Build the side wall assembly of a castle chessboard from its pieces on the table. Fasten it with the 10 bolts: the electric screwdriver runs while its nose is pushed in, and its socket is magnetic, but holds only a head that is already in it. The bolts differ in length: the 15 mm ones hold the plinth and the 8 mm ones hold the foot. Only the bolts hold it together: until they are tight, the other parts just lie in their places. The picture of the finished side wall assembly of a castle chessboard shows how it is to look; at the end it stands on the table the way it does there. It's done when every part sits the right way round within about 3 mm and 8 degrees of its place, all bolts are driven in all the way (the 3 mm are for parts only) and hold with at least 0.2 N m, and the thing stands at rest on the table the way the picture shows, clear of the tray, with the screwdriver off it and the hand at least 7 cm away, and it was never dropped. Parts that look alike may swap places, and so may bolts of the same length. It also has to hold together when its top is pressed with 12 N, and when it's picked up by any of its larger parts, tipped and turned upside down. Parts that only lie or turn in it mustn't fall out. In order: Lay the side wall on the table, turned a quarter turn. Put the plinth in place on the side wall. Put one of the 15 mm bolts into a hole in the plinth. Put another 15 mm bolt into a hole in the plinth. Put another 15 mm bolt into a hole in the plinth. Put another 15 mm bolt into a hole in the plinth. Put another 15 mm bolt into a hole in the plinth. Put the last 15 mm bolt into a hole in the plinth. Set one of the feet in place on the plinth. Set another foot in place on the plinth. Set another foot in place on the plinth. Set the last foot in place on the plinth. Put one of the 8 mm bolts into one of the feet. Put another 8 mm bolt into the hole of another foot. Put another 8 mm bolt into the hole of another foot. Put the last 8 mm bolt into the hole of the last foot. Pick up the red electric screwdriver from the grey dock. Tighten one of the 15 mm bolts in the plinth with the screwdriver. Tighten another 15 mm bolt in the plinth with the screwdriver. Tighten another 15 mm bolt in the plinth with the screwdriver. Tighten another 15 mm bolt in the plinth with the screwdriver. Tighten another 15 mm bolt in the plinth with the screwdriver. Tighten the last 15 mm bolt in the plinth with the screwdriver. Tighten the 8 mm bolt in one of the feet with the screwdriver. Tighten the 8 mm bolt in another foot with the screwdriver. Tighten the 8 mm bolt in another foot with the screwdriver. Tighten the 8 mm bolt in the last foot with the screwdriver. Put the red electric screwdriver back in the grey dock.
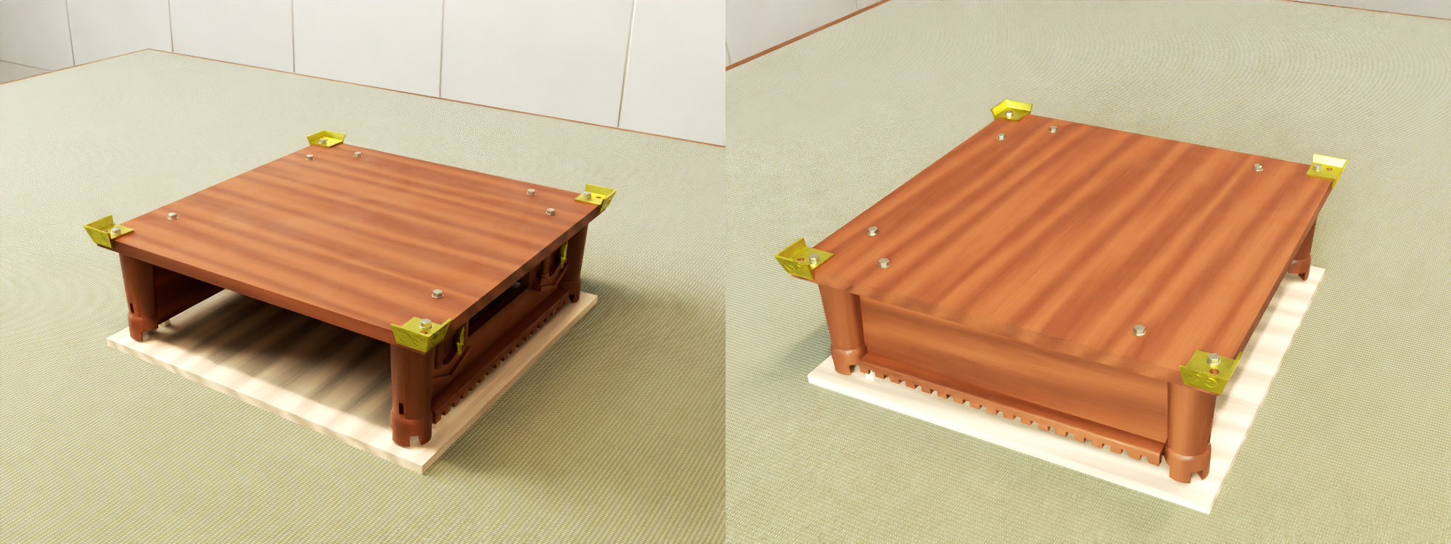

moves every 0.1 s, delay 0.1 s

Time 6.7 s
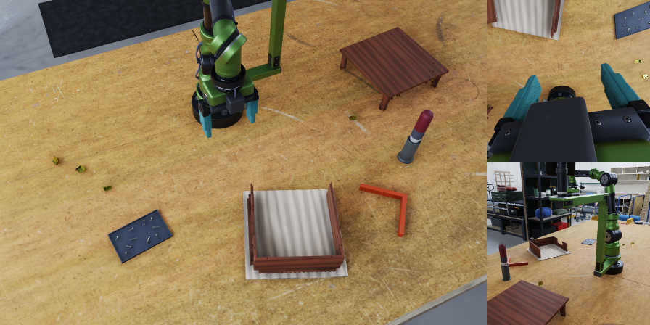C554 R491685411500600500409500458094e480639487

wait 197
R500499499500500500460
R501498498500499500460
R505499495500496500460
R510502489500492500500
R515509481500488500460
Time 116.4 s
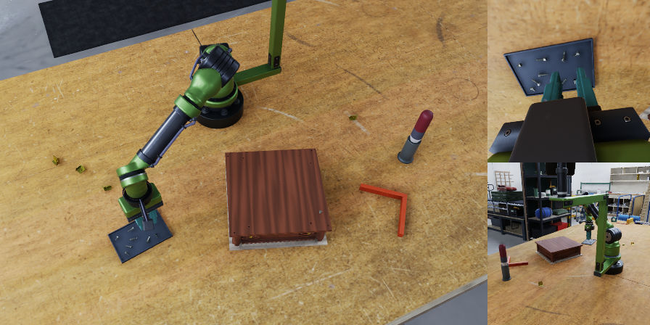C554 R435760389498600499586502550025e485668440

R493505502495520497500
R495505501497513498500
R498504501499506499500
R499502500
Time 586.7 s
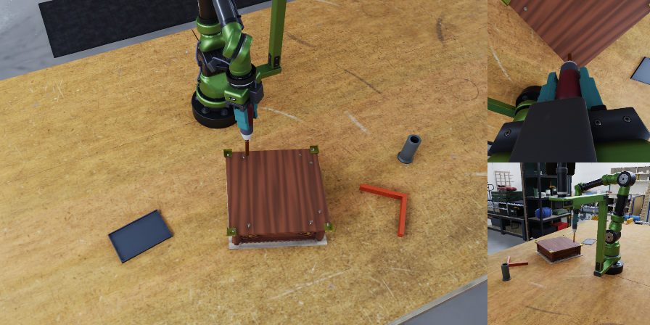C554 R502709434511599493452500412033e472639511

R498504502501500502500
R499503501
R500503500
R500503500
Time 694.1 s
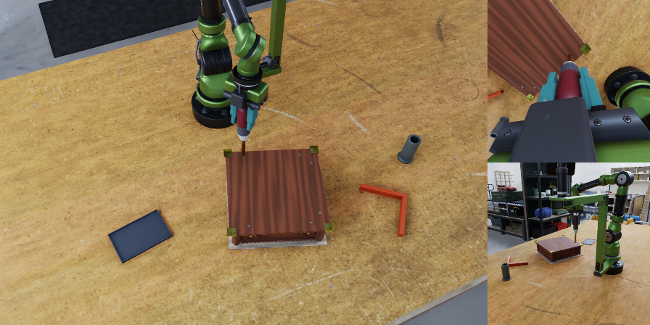C554 R499710434494599490412500547033e476639511

R501504501
R500503501
R500502501
R500502500
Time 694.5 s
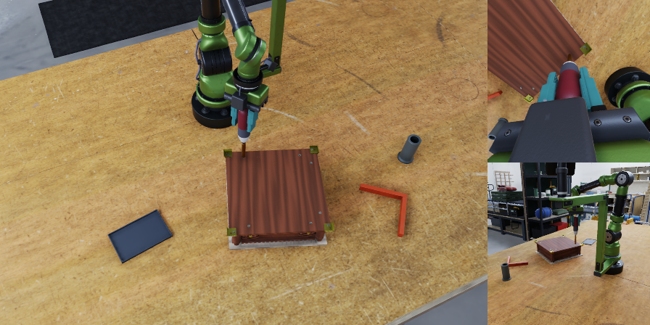C554 R499712434494599490412500547033e476639511

R500502500
R500501501
R500501502
hold
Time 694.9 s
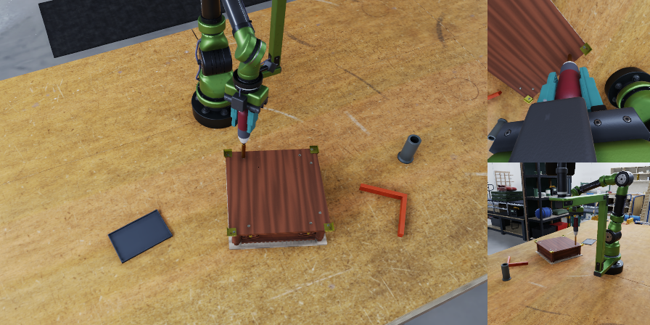C554 R499713435494599490412500547033e476639511

R499501501
R499502501
hold
R500502501
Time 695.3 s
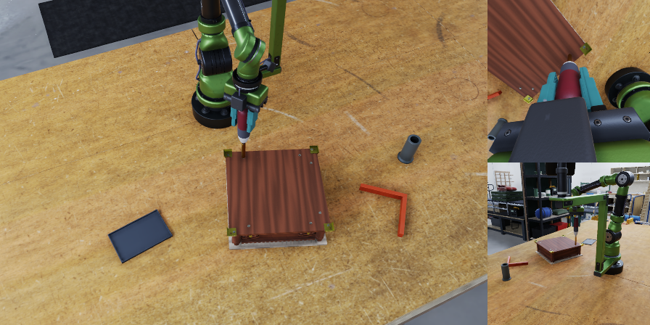C554 R499713435495599490412500547033e476639512

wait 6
R500503500
hold
R500503500
R499503500
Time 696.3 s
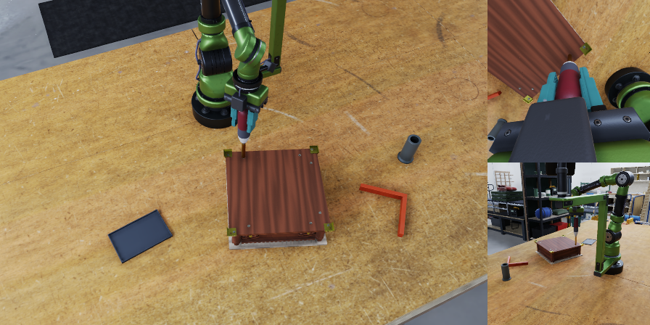C554 R499714435494599490412500547033e476639512

R499503500
hold
R499504501
hold
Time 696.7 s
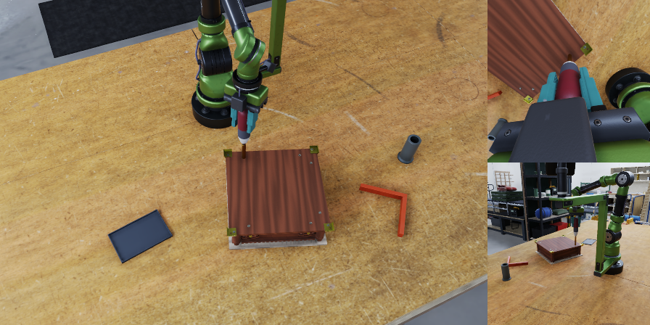C554 R499714435495599489412501547033e476639512

hold
R499503501
R499504501
hold
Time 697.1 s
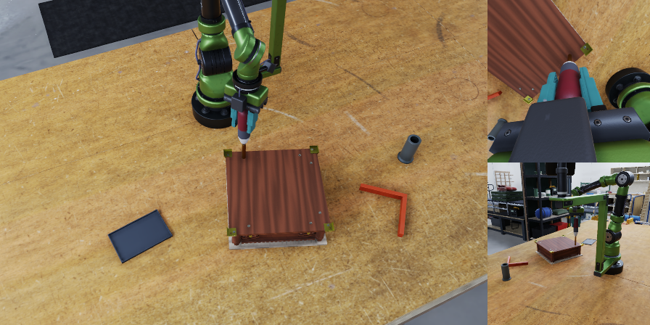C554 R499714435495599489412501547033e476639512

hold
hold
R499504501
hold
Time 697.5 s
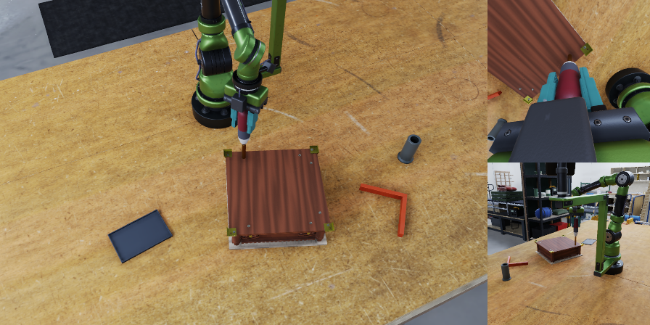C554 R499714435495599489412501547033e476639512

hold
hold
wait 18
R500502501
R500501500501500501500
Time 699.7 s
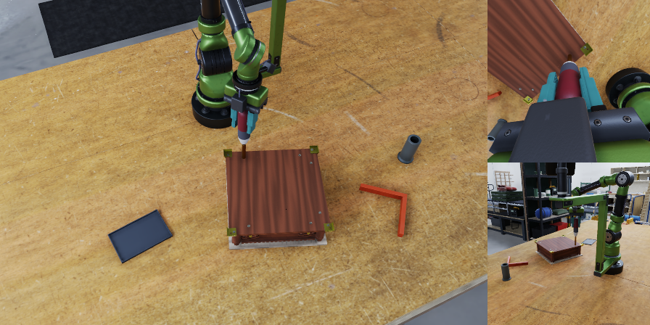C554 R499714435495599489412501547033e476639512

R503501500501500503500
R507500501501500506500
R512500501500500510500
R515502501500500513500
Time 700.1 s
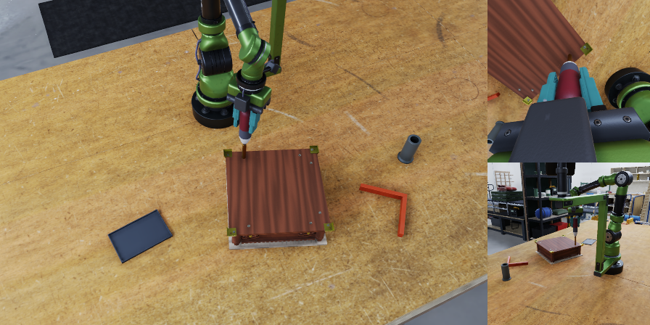C554 R501714435490599489412496547033e476639510

R517503501500500514500
R517504502500500515500
R517505502499500515500
R516505501499500514500
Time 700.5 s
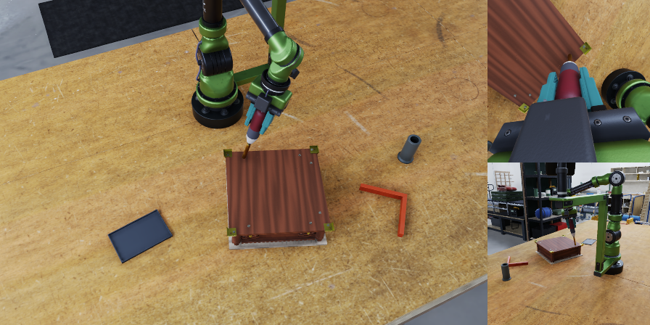C554 R508715435470595488415478547033e480638501

R513501500500500511500
R509495500500500507500
R508489500500499502500
R510485500501496497500
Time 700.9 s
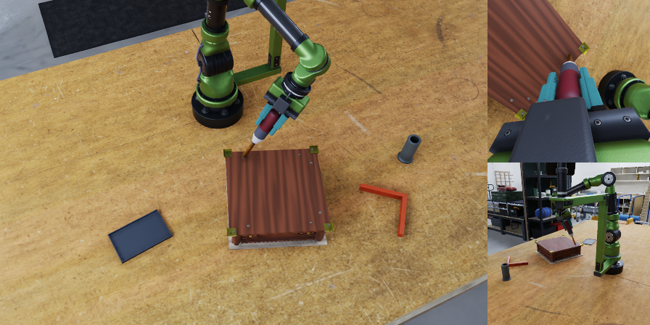C554 R514715436454588487419465548033e485639492

R518483499501492492500
R528484498502489487500
R535485498503486483500
R538486498504484481500
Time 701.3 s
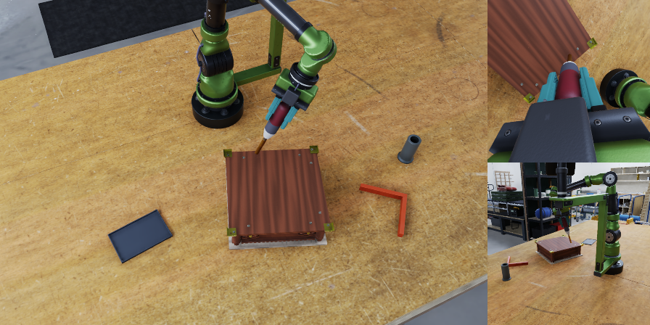C554 R522709435466593485411474538033e484638494

R536490498504485483500
R530494498504487486500
R520500499504491490500
R510505500502496495500
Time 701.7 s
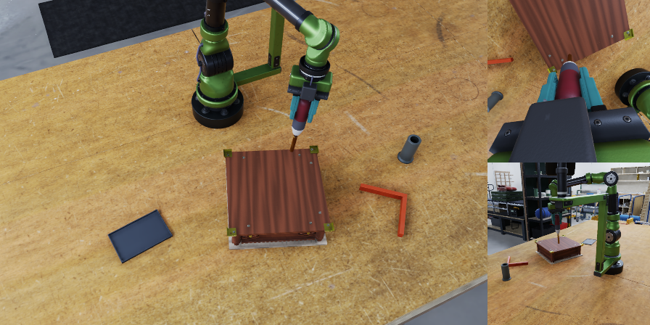C554 R537705435493599487401495516033e484638495

R504507500501499498500
R501505500
R499503500
hold
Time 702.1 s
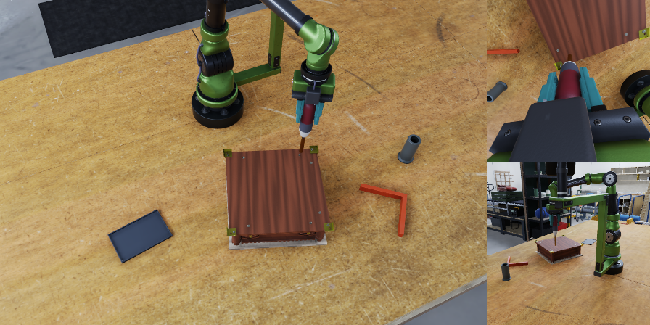C554 R539707435498599489401500512033e484638494

R500499500
hold
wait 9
R500500500
R500501501
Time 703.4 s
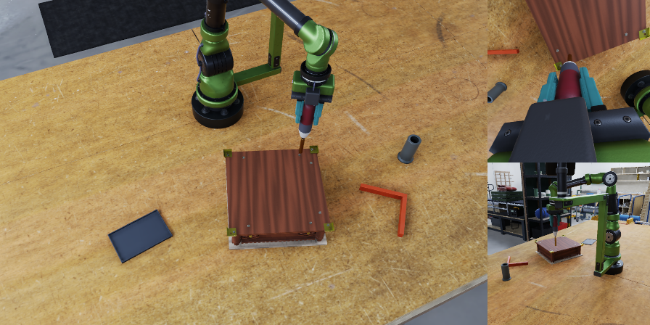C554 R539707435498599489401500513033e484638494

R500503502
R501505503
R501507504
R500507504
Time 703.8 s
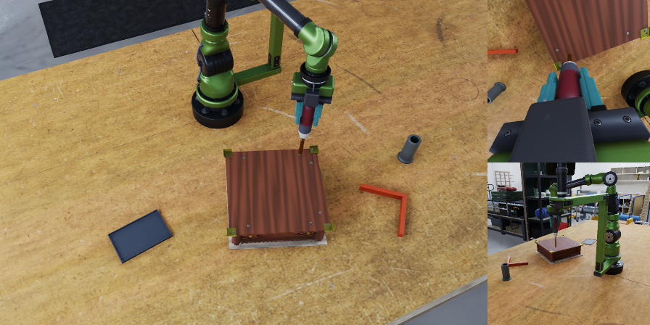C554 R539710436498599489401500512033e484638494

R500505503
R500504502
R500503501
R500502500
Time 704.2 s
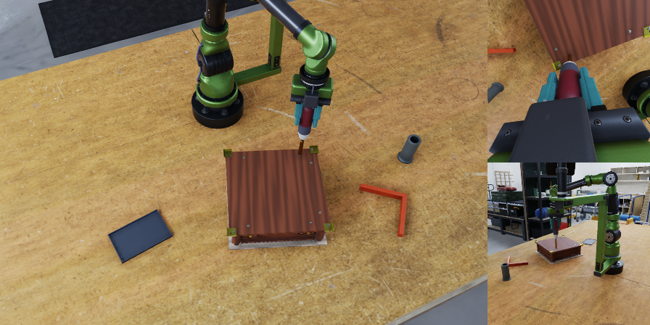C554 R539712437498599489401500513033e484638495

R500502500
R500502500
R500501500
R500500501
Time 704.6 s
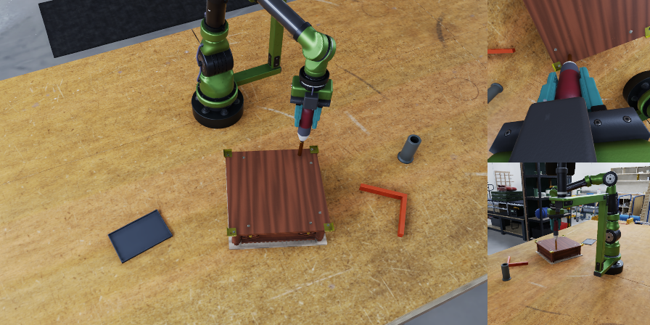C554 R539713437498599489401500513033e484638494

R499501501
R499501502
hold
R499502501
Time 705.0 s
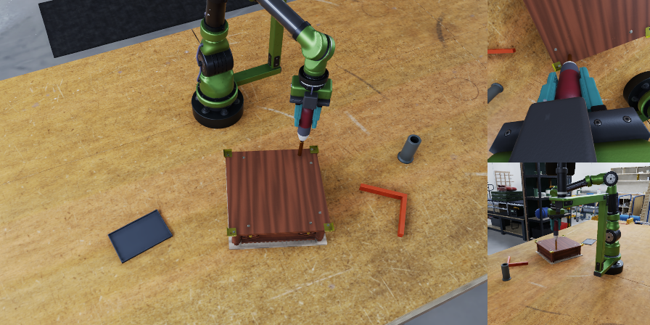C554 R539713437499599488401500513033e484638495

hold
hold
hold
hold
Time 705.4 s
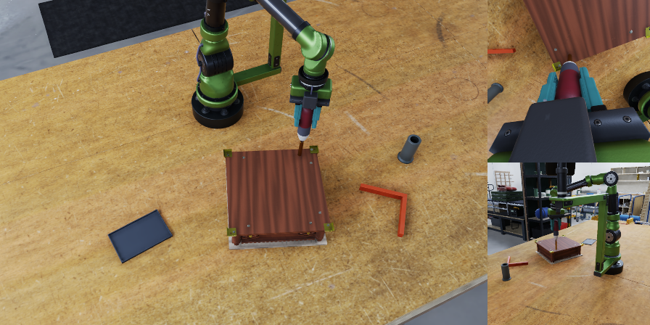C554 R539713437499599488401501512033e484638495

hold
hold
R500502501
R499503501
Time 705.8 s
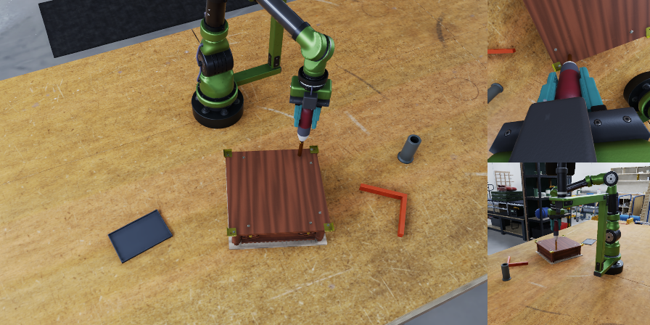C554 R539714437499599488401501513033e484638495

R499503501
R499503501
R499504501
hold
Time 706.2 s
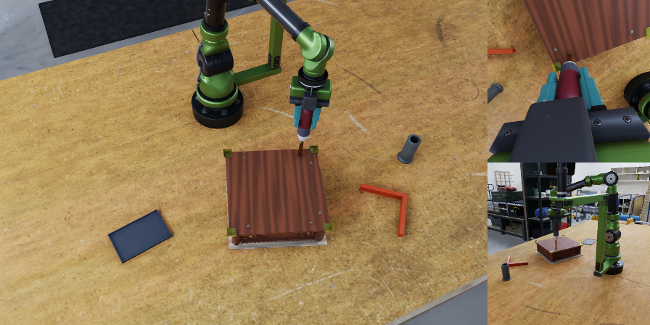C554 R539714437499599488401501512033e484638495

R499504501
R499504501501500501500
hold
hold
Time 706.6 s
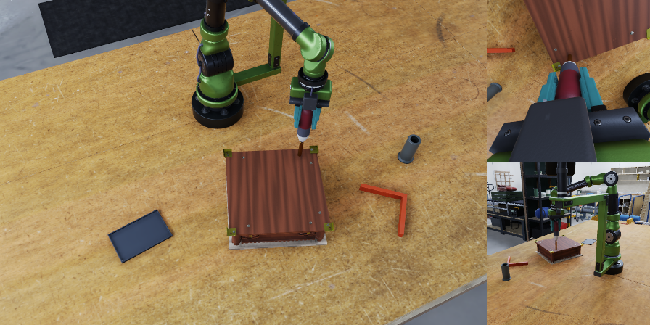C554 R539714437499599488401501511033e484638495

hold
hold
hold
R499504501
hold
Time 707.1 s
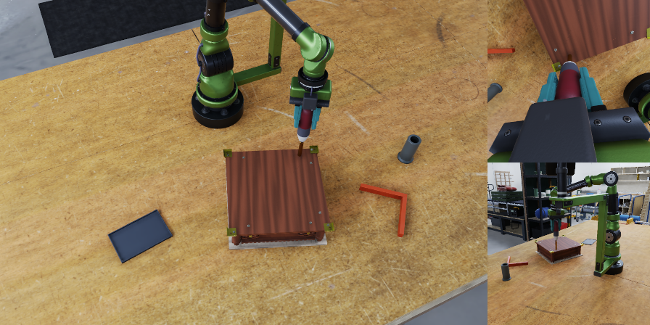C554 R539714437499599488401501512033e484638495

hold
hold
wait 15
R500502500
R501501500
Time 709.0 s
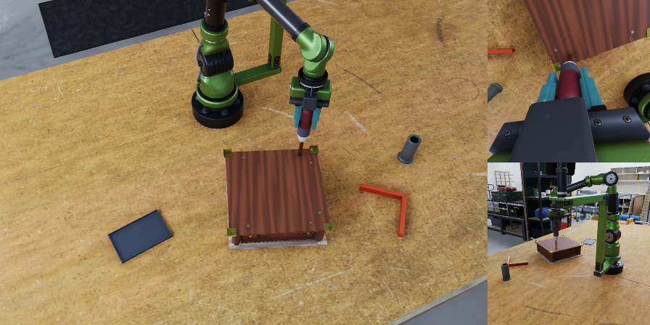C554 R539715437499599488401501512033e484638495

R503501497503500504500
R507501494506500506500
R509502491509500508500
R512503489510500510500
